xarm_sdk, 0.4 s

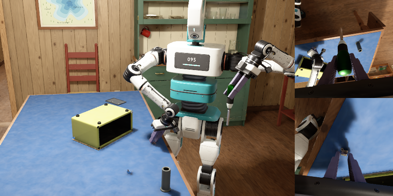R 336 -154 24, -21 -46 -86, 81 -58 11, 25. L 446 253 390, 29 -47 -83, 86 51 1, 38. Base. Camera 1829 372 829, -88 -34 -33, -36 93 1
right.set_servo_cartesian([336.3, -153.9, 23.8, 172.6, 29.7, 50.9])
right.set_gripper_position(164)
left.set_servo_cartesian([445.9, 252.8, 390.2, 179.6, 33.5, 120.4])
left.set_gripper_position(250)
base.move(0.0, 0.0, 0.0)

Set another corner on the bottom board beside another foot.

right.set_servo_cartesian([336.2, -153.9, 23.9, 172.1, 29.4, 50.7])
right.set_gripper_position(79)
left.set_servo_cartesian([445.7, 252.8, 391.2, 179.6, 33.5, 120.4])
left.set_gripper_position(3)
